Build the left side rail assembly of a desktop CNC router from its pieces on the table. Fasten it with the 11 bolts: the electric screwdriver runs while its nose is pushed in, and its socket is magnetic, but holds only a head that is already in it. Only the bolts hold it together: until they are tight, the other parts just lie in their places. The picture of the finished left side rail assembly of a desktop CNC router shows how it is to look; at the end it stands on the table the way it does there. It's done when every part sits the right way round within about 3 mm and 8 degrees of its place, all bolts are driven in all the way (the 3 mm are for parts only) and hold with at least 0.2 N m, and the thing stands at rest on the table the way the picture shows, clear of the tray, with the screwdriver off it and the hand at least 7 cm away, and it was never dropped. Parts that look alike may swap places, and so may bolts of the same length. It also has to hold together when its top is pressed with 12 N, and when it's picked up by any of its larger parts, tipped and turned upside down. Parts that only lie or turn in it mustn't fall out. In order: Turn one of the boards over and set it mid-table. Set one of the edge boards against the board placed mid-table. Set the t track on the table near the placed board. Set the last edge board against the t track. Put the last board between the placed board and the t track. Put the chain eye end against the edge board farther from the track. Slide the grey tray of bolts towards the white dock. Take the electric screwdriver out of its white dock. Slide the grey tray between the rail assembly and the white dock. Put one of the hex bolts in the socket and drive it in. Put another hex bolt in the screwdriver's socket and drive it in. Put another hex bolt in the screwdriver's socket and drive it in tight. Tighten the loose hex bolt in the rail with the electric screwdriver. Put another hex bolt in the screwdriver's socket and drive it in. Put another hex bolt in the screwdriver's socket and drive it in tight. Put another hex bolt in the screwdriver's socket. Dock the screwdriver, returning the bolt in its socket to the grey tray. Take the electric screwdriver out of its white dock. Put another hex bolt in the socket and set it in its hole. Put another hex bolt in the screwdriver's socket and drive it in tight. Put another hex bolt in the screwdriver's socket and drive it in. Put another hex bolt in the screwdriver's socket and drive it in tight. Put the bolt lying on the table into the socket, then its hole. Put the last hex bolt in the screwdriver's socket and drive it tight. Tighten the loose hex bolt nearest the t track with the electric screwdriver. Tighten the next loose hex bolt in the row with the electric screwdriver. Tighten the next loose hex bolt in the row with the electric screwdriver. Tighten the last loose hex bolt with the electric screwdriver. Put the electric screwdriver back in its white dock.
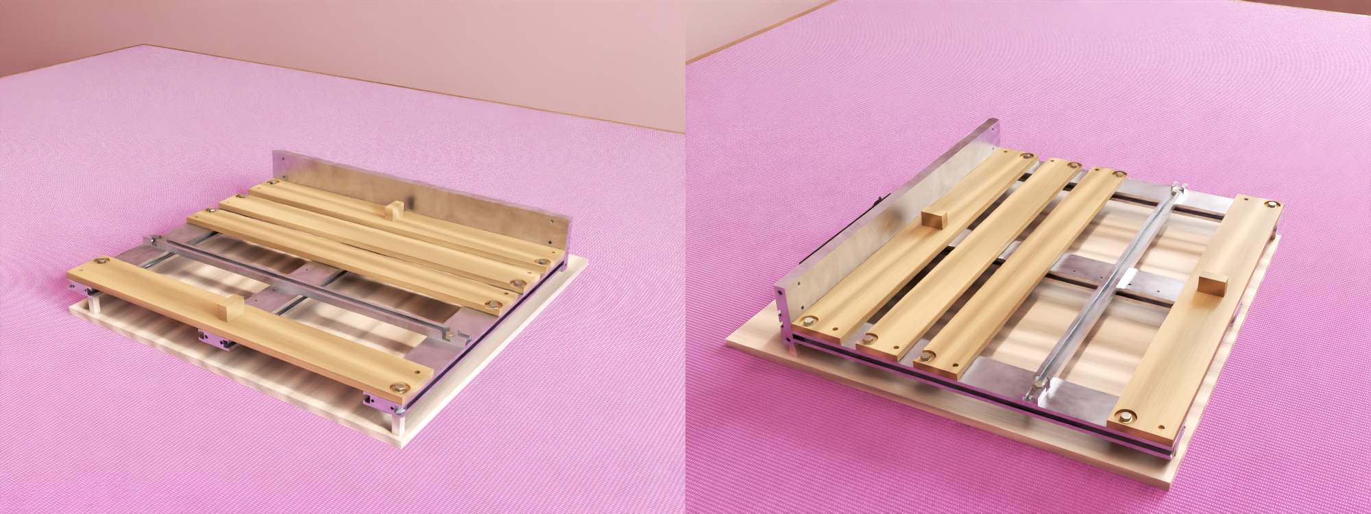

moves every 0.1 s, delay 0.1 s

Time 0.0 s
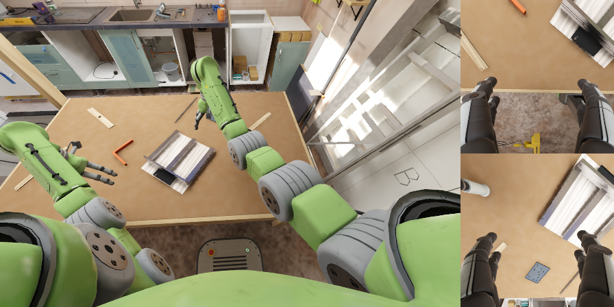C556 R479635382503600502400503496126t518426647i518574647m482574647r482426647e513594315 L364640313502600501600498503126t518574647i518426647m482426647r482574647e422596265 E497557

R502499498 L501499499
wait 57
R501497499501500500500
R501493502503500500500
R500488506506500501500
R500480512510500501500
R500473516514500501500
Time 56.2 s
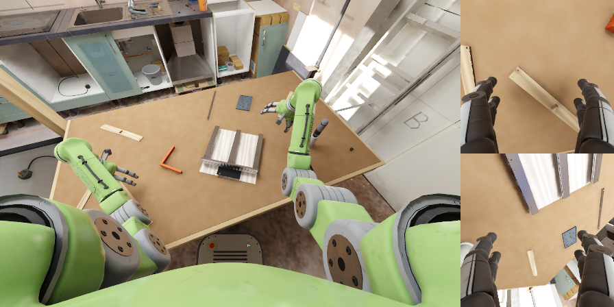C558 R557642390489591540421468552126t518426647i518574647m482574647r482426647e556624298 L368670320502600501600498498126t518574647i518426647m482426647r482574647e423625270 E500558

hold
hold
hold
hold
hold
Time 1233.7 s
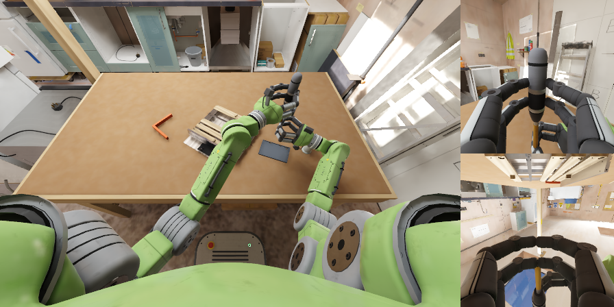C558 R549624367415490552447500415000t518493627i518505626m482507627r482493627e563629269 L548588363575494565566500424021t519519645i518482645m482481646r482519646e462619263 E500558

Rt500505498i500491496m500489494r500511494
Rt500507496i500488493m500486491r500513491
Rr500514491
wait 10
R499500499
R499501499
R500503499
R500504499
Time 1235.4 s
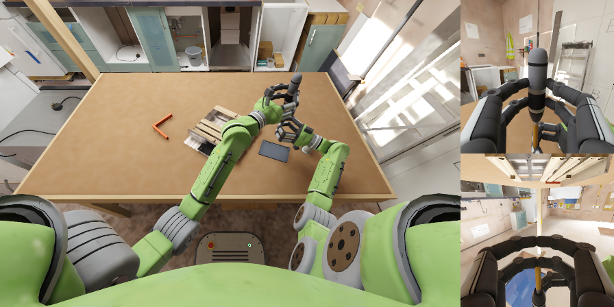C558 R549625367415490552447500415000t518494628i518505627m482507628r482493628e563629269 L548588363575494565566501424021t519519645i518482645m482481646r482519646e462619263 E500558

R499507499
R498508499
R498509499
R499510499
R499508499
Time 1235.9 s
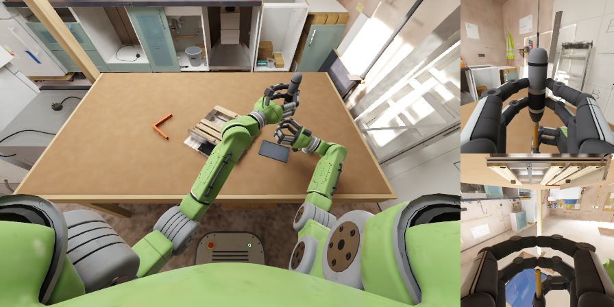C558 R549629367415490552447500415000t518494628i518505627m482507628r482493628e563630269 L548588363575494565566500424021t519519645i518482645m482481646r482519646e462619263 E500558

hold
R499500499500500500500
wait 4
Rt500506496i500490493m500487492r500512492
Rt500505497i500491494m500489493r500511493
Ri500492495m500490494r500510494
Rt500504497i500493495r500509494
Rt500504498i500493496m500491495r500509495
hold
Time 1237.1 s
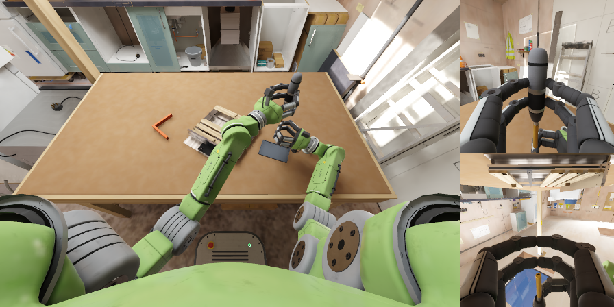C558 R549631367415490552447500415000t518493628i518505627m482507629r482493628e563630269 L548588363575494565566500424021t519519645i518482645m482481646r482519646e462619263 E500558

Ri500494496r500508495
Rt500503498m500492495 Li500541476
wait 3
Ri500494497
L499498499
L499495499
L498491499
L499489499
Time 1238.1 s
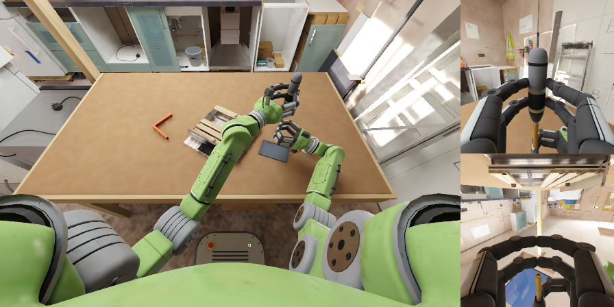C558 R549631367415490552447500415000t518493628i518505628m482507629r482493628e563630269 L548587363575494565565500424021t519519645i518482645m482481646r482519646e462618264 E500558

L499490499
L499494499
hold
L499498499
hold
hold
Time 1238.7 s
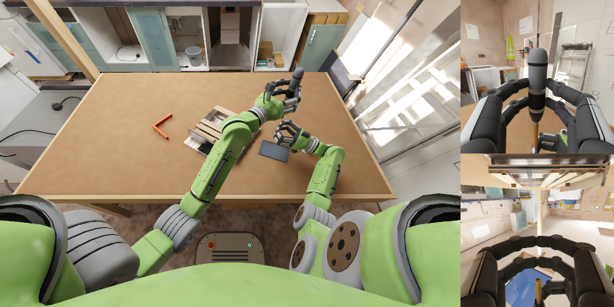C558 R549631367415490552447500415000t518493628i518505628m482507629r482493628e563630269 L548584363575494565566500424021t519519645i518482645m482481646r482519646e463617264 E500558

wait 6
L496500499
R501500497 L491502501500501500500m500543474
R505500495 L483508504
R509501493 L472515507500502500500
R510501492496499501500 L462521510499503501500
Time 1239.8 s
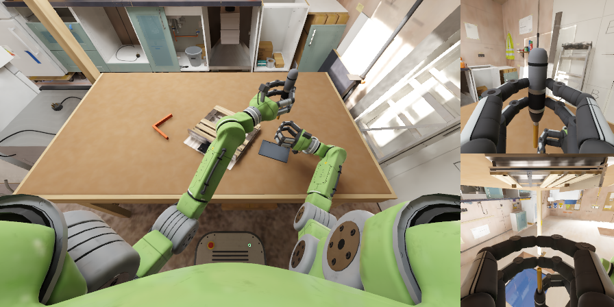C558 R551632366415490552447500415000t518493628i518505628m482507629r482493628e563630269 L543587364576494564565500424021t519519645i518482645m482481646r482519646e461618264 E500558

R505502493488498502500 L457523511499503501500
R499504496479497503500 L455524512500503501500t499471485
R491506499469495504500 L453523512500503501500
R485507501461495505500 L453522512499503501500
R483508502457498505500 L454524514499503501500r500456471
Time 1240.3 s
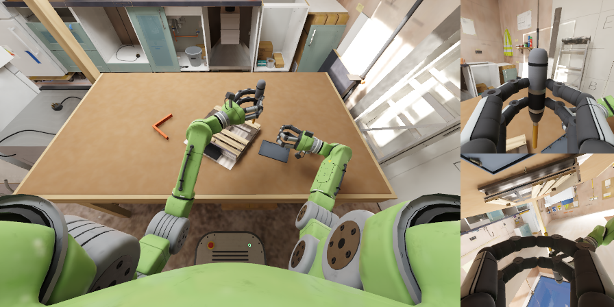C558 R551635364413504549453465419000t518493628i518505628m482507629r482493628e564629269 L520600371580496560560501420021t518519645i518482645m482481646r482519645e454625263 E500558

R484508501455500504500 L457525515500503501500
R486508500455503502500 L458523513500502501500r500457471
R487509500455505501500e497484508 L463520510499502501500
R489509499456508501500 L473514507t501472485
R492509499457511499500 L484507505500501500500r500457472
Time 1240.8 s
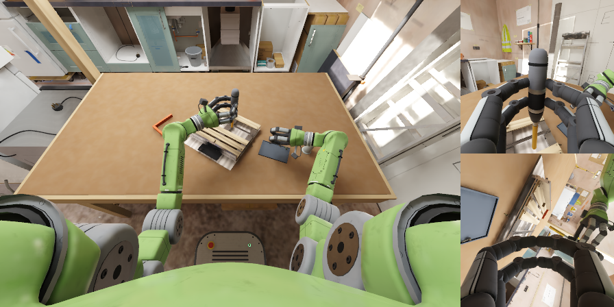C558 R544643365413535536455414476000t518493628i518505628m482507629r482493628e563624273 L498613378583498556556501417021t518519645i518482645m482481646r482519645e449628267 E500558

R494510498457514498500 L493504502
R495509499458516497500
R497511498458519496500 Lm500543473
R499512498459523494500
R501512498459527493500
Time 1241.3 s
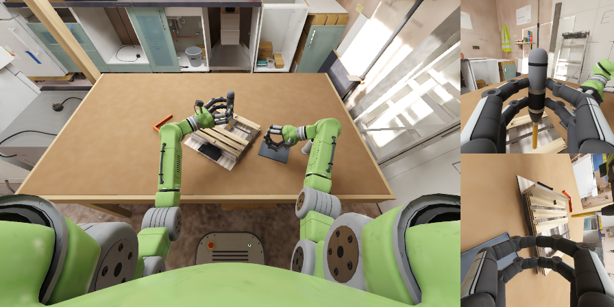C558 R542651364425562522458429557000t518493628i518505628m482507628r482493628e561617277 L496615379583498555555501417021t518519645i518482645m482481646r482519645e448628268 E500558

R502510499465525493500
R501505500481514495500
R500501499495505498500
hold
L500498498
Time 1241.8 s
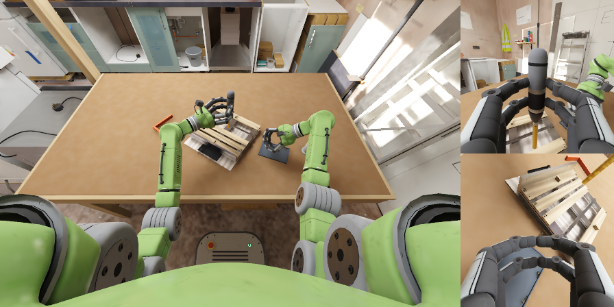C558 R543656363435575514475462589000t518493628i518505628m482507628r482493628e560612280 L496615379583498555555501417021t518519645i518482645m482481646r482519645e448628268 E500558

hold
hold
R500501500494505498500
R502508500480519494500
R504512499470532490500
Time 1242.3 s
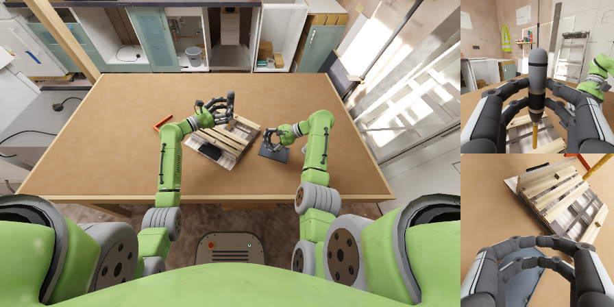C558 R543657363438577513480469593000t518493628i518505628m482507628r482493628e560612280 L496615379583498555555501417021t518519645i518482645m482481646r482519645e448628268 E500558

R506513499469538488500
R507512500472539488500
R507510501476539487500
R508508501480539487500
R509508501484540487500
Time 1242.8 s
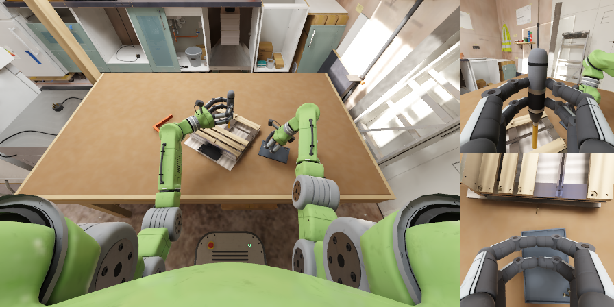C558 R547664363462592503547517586000t518493628i518505628m482507628r482493628e556605283 L496615379583498555555501417021t518519645i518482645m482481646r482519645e448628268 E500558

R509507501486541486500
R509505502489541486500 Lm500544472
R509505503492540487500e493498506
R509504503495538487500
R508503502496533489500
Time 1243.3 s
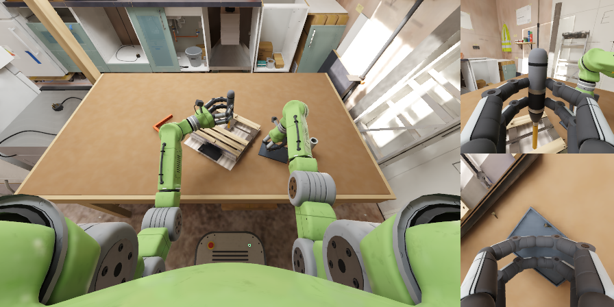C558 R553667364486599501596513525000t518493628i518505628m482507628r482493628e553601285 L496615379583498555555501417021t518519645i518482645m482481646r482519645e449627268 E500558

R505500501498523492500
R503499500500514495500
hold
hold
R500499499500500500500
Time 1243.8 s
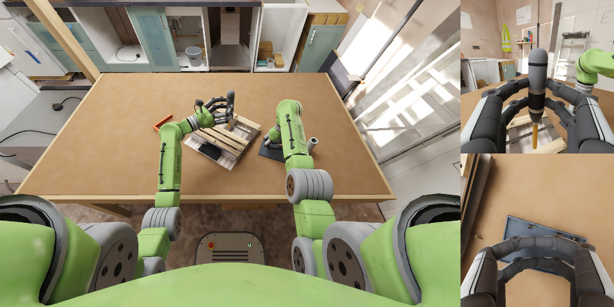C558 R555668365497600501600503494000t518493628i518505628m482507628r482493628e551600287 L496615379583498555555501417021t518519645i518482645m482481646r482519645e449628268 E500558

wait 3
Lr500457473
hold
R500501499
R501504499
R501507499
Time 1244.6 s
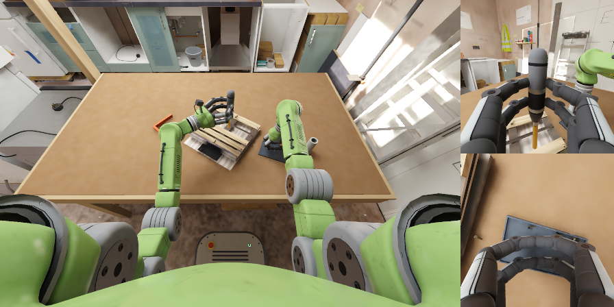C558 R555668365497600501600503494000t518493628i518505628m482507628r482493628e551600287 L496615379583498555555501417021t518519645i518482645m482481646r482519645e449628268 E500558

R500509499
R500509499
R500506499
R500504499i500495497r500507496
Rt500501500i500499499m500496498r500503498
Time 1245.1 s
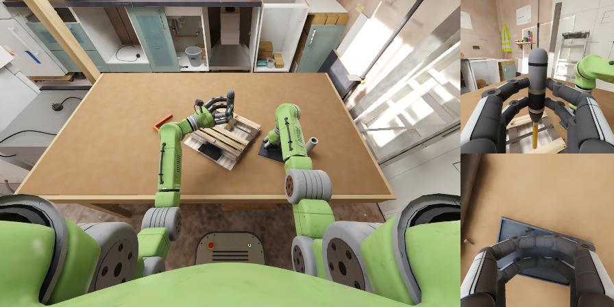C558 R555673365497600501600503494000t518493628i518505628m482507628r482493628e551602287 L496615379583498555555501417021t518519645i518482645m482481646r482519645e448628268 E500558

Rt500497502i500504502m500502501r500498501
Rt500495502i500507503m500505502r500494502
Rm500506502r500494502
Rt500497501
hold
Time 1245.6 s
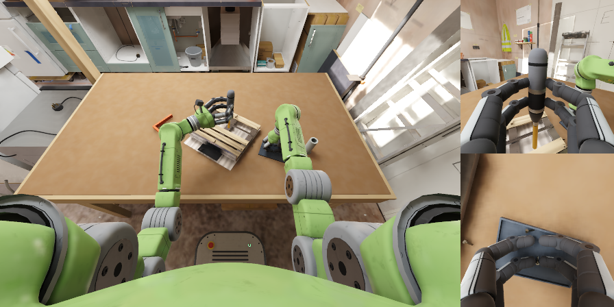C558 R555673365497600501600503494006t518489630i518511630m482511630r482488630e551602287 L496615379583498555555501417021t518519645i518482645m482481646r482519645e448628268 E500558

hold
Ri500501500
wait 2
R499496499
R499491498t500496500i500504500m500504500r500496500
R499487497t500490500i500509500m500509500r500491500 Lm500544471
R499486497t500490500i500510500m500510500r500490500 Lr500458473
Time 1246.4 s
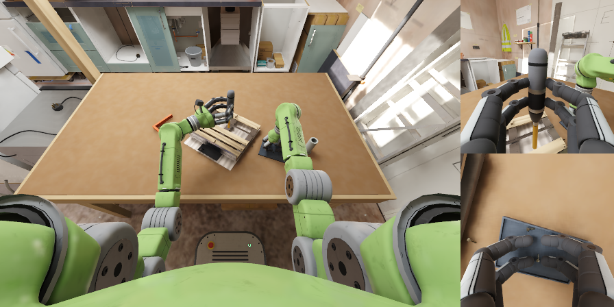C558 R555671365497600501600503494013t518485631i518514630m482514630r482486630e551602287 L496615379583498555555501417021t518519645i518482645m482481646r482519645e448628268 E500558

R500488498r500493500
R500491500
hold
hold
hold
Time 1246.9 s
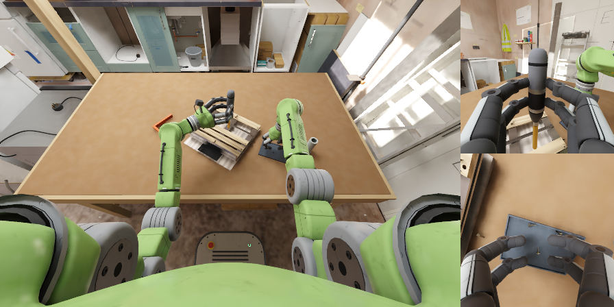C558 R555666365497600501600503494030t518477631i518523631m482523631r482477631e551599286 L496615379583498555555501417021t518519645i518482645m482481646r482519645e449628268 E500558

hold
hold
hold
hold
hold
Lt500472486
hold
Lr501458474
hold
hold
hold
hold
hold
hold
hold
hold
hold
hold
hold
hold
hold
hold
hold
hold
hold
hold
hold
Lm500544470
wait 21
Lr500458475
hold
hold
hold
hold
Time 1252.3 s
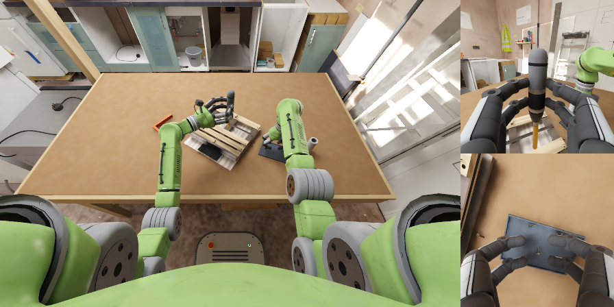C558 R555666365497600501600503494030t518477631i518523631m482523631r482477631e551599287 L496615379583498555555501417021t518519645i518482645m482481646r482519645e448628268 E500558

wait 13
R500497499
R500494499
R500487495
R500479489e500500492
R500474480e499506485 Le500498501
R500472471e499509479
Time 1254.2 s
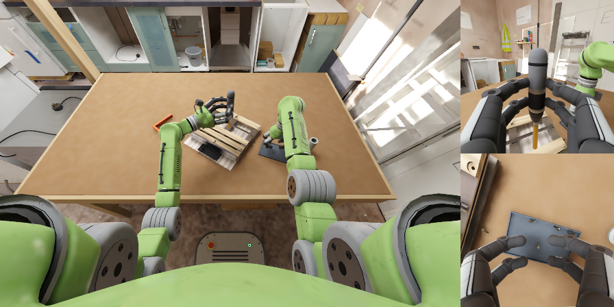C558 R555661362497600501600503494030t518477631i518523631m482523631r482477631e550598284 L496614379583498555555501417021t518519645i518482645m482481646r482519645e448627268 E500558

R500476471499499500500e499507480
R499484477e499506486 Le500499501
R499490487
hold
R500500498
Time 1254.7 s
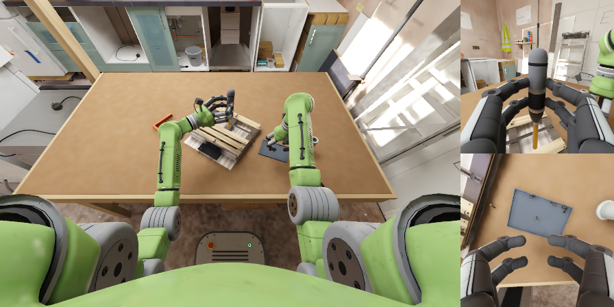C558 R555650351497600502600503495030t518477631i518523631m482523631r482477631e550601275 L496613379583498555555501417021t518519645i518482645m482481646r482519645e449626269 E500558

hold
hold
hold
hold
B500500498
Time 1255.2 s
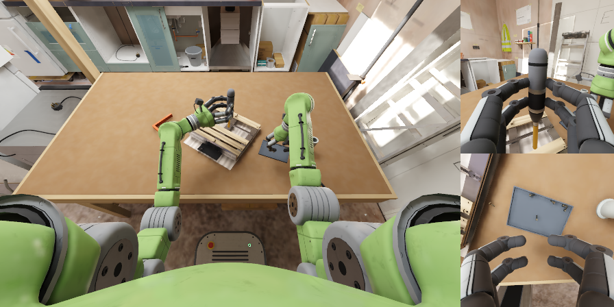C558 R555650351497600500600503495030t518477631i518523631m482523631r482477631e550601274 L496613379583498555555501417021t518519645i518482645m482481646r482519645e449626268 E500558

B500500488
B500500472
B500500456
B500500443
B500500435
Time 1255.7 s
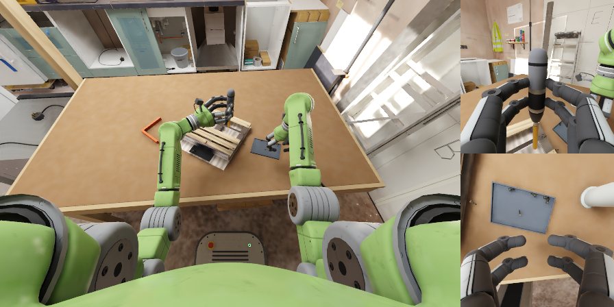C558 R555650351497600500600503495030t518477631i518523631m482523631r482477631e549601276 L496613379583498555555501417021t518519645i518482645m482481646r482519645e448626267 E500558

B500500431
B500500432
B500500437
B500501447
B500501459
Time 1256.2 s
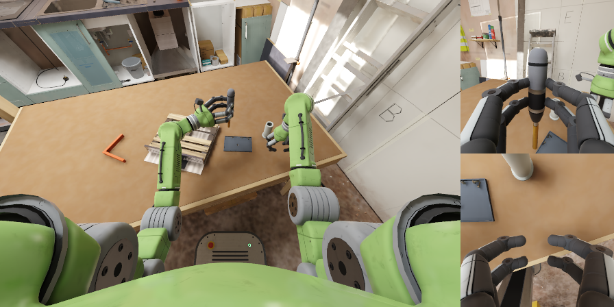C558 R554650351497600500600503495030t518477631i518523631m482523631r482477631e549601275 L496613379583498555555501417021t518519645i518482645m482481646r482519645e447626267 E500558

B500500475
hold
hold
hold
hold
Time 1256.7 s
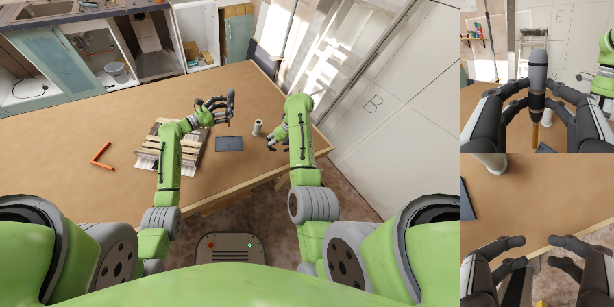C558 R554650351497600500600503495030t518477631i518523631m482523631r482477631e550601274 L496613379583498555555501417021t518519645i518482645m482481646r482519645e448626268 E500558

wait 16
Lm500544470
hold
hold
hold
hold
hold
hold
hold
hold
hold
hold
hold
hold
hold
hold
hold
L505498500
L512496502500501499500
L524494505501502499500
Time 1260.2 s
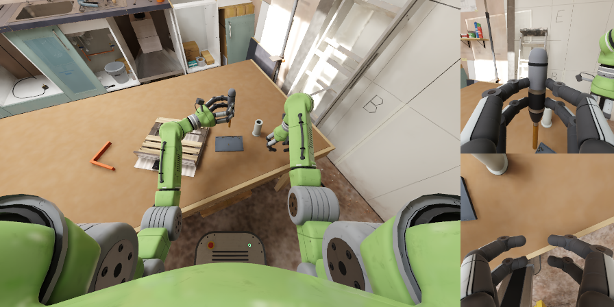C558 R555650351497600500600503495030t518477631i518523631m482523631r482477631e550601274 L497613380583498555555501417021t518519645i518482645m482481646r482519645e449626268 E500558

L536492509501502498500
L544492511501502498500
L547492512501503498500
L547492512501503498500
L543493512500503498500
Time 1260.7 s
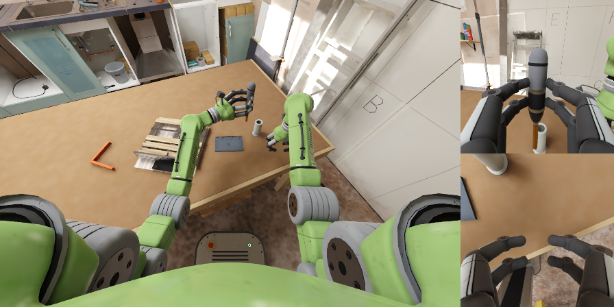C558 R554650351497600500600503495030t518477631i518523631m482523631r482477631e550601274 L519610386586494551551500414020t518519645i518482645m482481646r482519645e454624277 E500558

L534498510500502498500
L523503507501501499500
L512507503
L503506500500500500500
L499503498
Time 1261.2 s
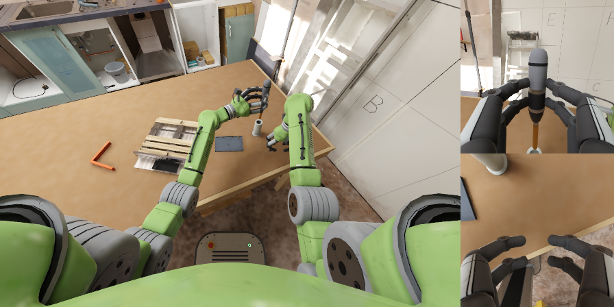C558 R554650351497600500600503495030t518477631i518523631m482523631r482477631e550601274 L533611390587492548548500412020t518519645i518482645m482481646r482519645e460621285 E500558

hold
L499499499
hold
Lt500472485
hold
hold
hold
hold
hold
hold
hold
hold
hold
Lr500458475
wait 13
Lm500544469
hold
hold
Lm500544470
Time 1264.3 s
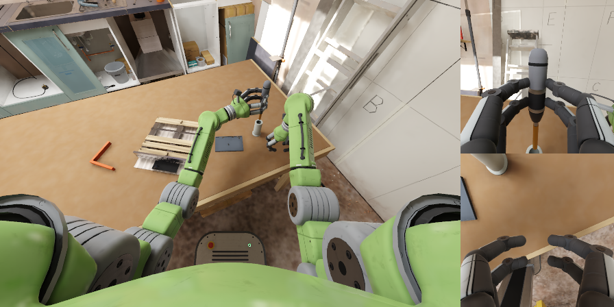C558 R554650351497600500600503495030t518477631i518523631m482523631r482477631e550601274 L532612390587493548548499412020t518519645i518482645m482482645r482519646e460622285 E500558

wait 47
L500501498
L500504499
L500509499
L499513500
L499518499
L499519498
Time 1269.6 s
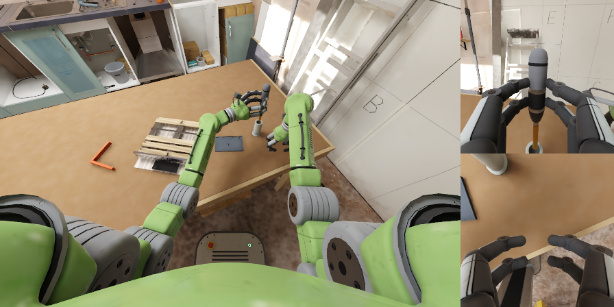C558 R554650351497600500600503495030t518477631i518523631m482523631r482477631e550601274 L533616390587493548548499412020t518519645i518482645m482482645r482519646e460623285 E500558

L500522498
L500522500
L500523500
L499521500
L499516499
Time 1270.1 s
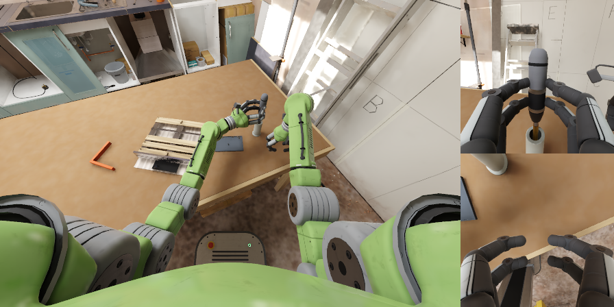C558 R554650351497600500600503495030t518477631i518523631m482523631r482477631e550601274 L533629390587492548548500412020t518519645i518482645m482482645r482519646e460626285 E500558

L499510499
L499504499
hold
hold
hold
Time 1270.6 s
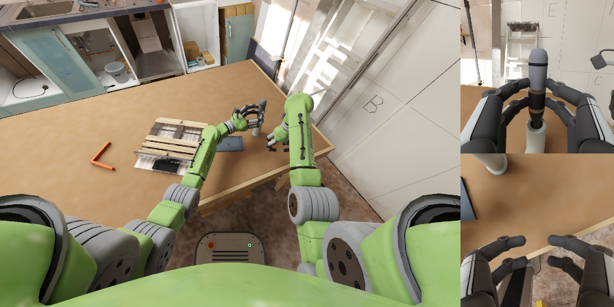C558 R554650351497600500600503495030t518477631i518523631m482523631r482477631e550601274 L532634390587492548548500413020t518519645i518482645m482482645r482519646e460626285 E500558

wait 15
L500500499
L500502499
L500503499
L500503498
L500504498
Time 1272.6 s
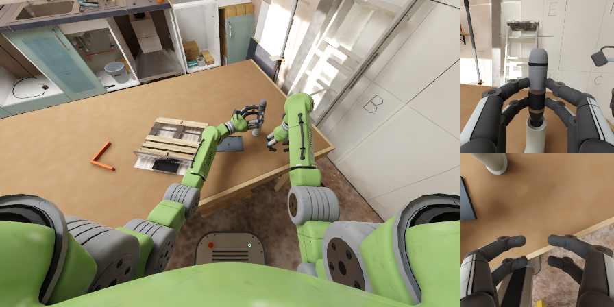C558 R554650351497600500600503495030t518477631i518523631m482523631r482477631e550601274 L533636390587493548548499413020t518519645i518482645m482482645r482519646e460627285 E500558

L499505499
L499504499
L499503499
L500502498
L500502499
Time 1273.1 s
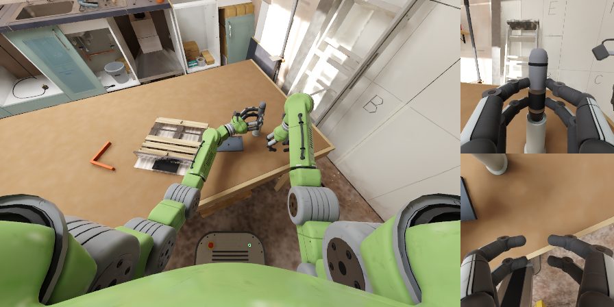C558 R554650351497600500600503495030t518477631i518523631m482523631r482477631e550601274 L533638390587492548548500413020t518519645i518483645m482482645r482519646e460627286 E500558

L500502499
Lr500458476
hold
Lr500458475
L500499499
hold
Lt500471485
hold
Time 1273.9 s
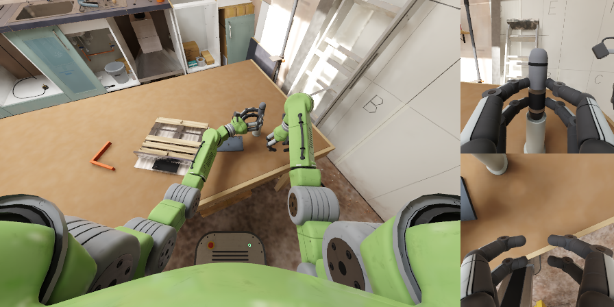C558 R554650351497600500600503495030t518477631i518523631m482523631r482477631e550601275 L533639390587493548548499413020t518519645i518483645m482482645r482519646e460627286 E500558

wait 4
Lt500480492i500528487m500531484r500470487
Lt500495498i500507498m500508497r500492498
Lt500501500i500499500m500499500r500501500
Lt500501500i500499500m500499500
Lt500501500i500499500m500499500r500501500
Lt500502500i500498500m500499500r500501500
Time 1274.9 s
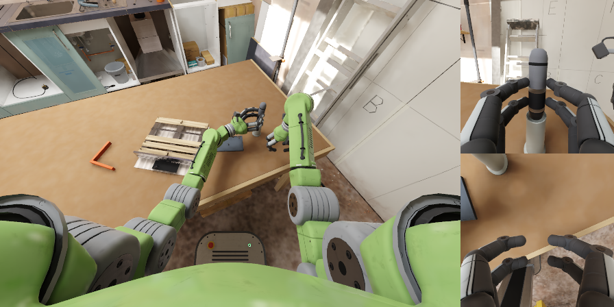C558 R554650351497600500600503495030t518477631i518523631m482523631r482477631e550601274 L533639390587493548548500413025t518521646i518480646m482479646r482522646e460627286 E500558

Lt500507500i500492500m500493500r500507500
Lt500513500i500485500m500485500r500515500
Lt500517500i500482500m500481500r500519500
Li500486500m500486500r500513500
hold
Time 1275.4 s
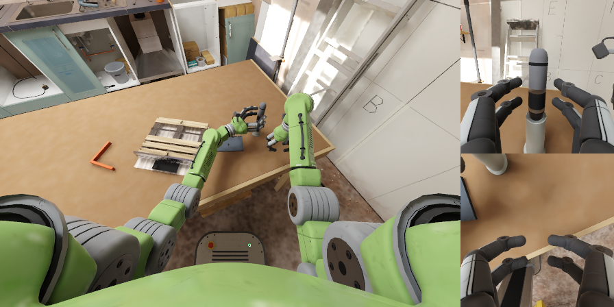C558 R554650351497600500600503495030t518477631i518523631m482523631r482477631e550601274 L533639390587492548548499413056t518537646i518465646m482464646r482537646e460627286 E500558

hold
Lt500501501
Lm500500501
L498500499
L494500496
L487500492
L479501487
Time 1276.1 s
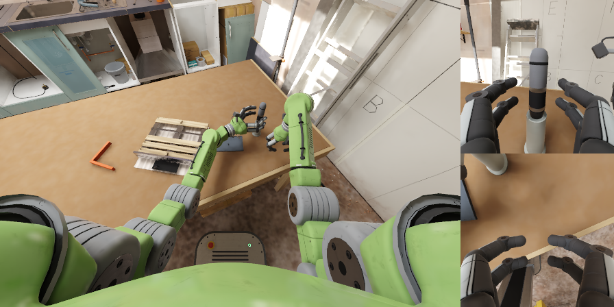C558 R554650351497600500600503495030t518477631i518523631m482523631r482477631e550601274 L532639390587492548549499413065t518541647i518460646m482459647r482541646e460628285 E500558

L473501483
L470501482
L472500483
L479500487
L487500492
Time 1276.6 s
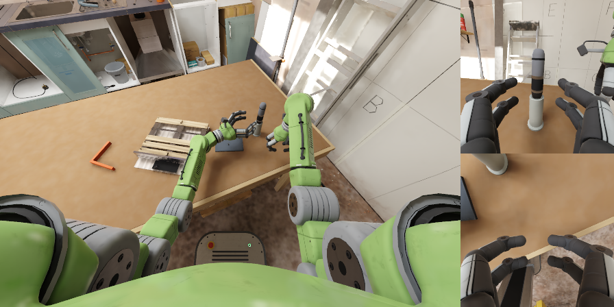C558 R555650351497600500600503495030t518477631i518523631m482523631r482477631e550601275 L518640382587493549549500413065t518541647i518460646m482459647r482541646e454632275 E500558

L494500497
hold
hold
hold
hold
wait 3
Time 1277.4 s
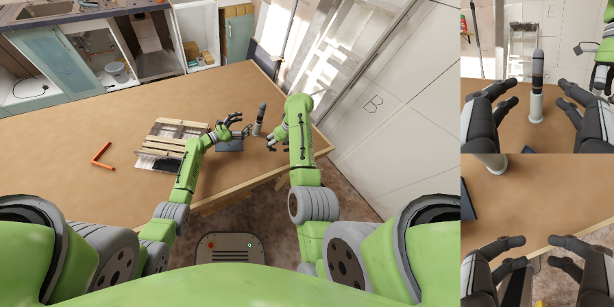C558 R554650351497600500600503495030t518477631i518523631m482523631r482477631e550601275 L514640380587492548548500413065t518541647i518460646m482459647r482541646e453632273 E500558

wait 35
L501499499500500501500
L502499500499500502500t500499500i500501501m500501500r500499501
L506499502499500503500i500502500r500498500
L509499503499500504500t500489498i500516498m500516497r500484498
L511499505499500503500t500476495i500534491m500534491r500466491
L512499506499501502500t500466489i500546482m500546482r500454482
